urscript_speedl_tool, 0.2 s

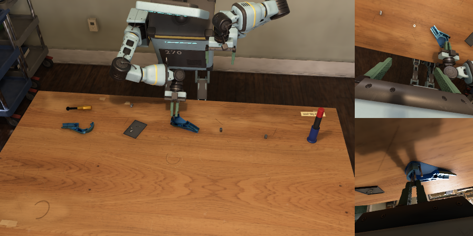R -58 1353 1448, -10 71 -70, 99 0 -13, 13. L 173 1048 1489, 0 100 -1, -99 0 12, 110. Base. Camera 2157, -2 69 72, 100 3 0

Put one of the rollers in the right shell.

speedl(in_tool([0.013, 0.000, 0.013, 0.00, 0.00, 0.00]), a=5) # right
rq_move(255) # right
speedl(in_tool([0.000, 0.000, 0.000, 0.00, 0.00, 0.00]), a=5) # left
rq_move(0) # left
set_base([0.000, 0.000, 0.00])
